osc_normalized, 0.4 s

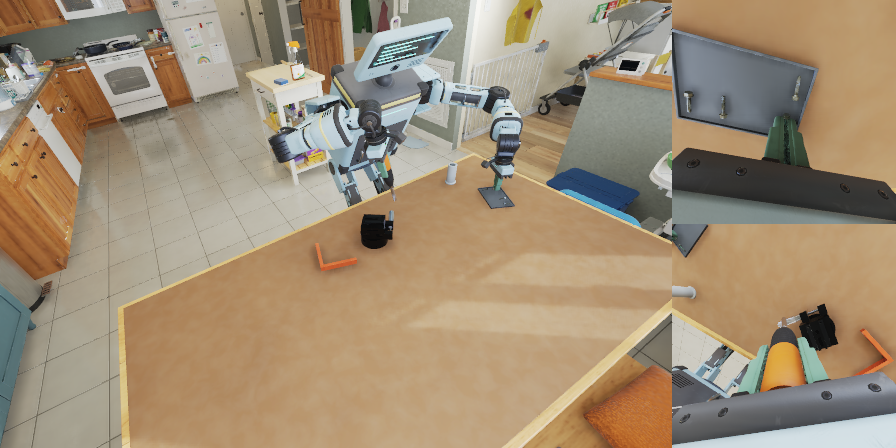R 485 -249 1052, 1 26 -97, 63 -75 -20, 36. L 524 307 775, 0 0 -100, -90 44 0, 3. Base. Camera 1274 -815 1617, -71 32 -63, 48 87 -11

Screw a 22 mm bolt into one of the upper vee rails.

[0.000, 0.000, 0.000, 0.000, 0.000, 0.000, 1.00, 0.000, -0.021, 0.043, -0.018, 0.007, 0.014, 1.00, 0.000, 0.000, 0.000]
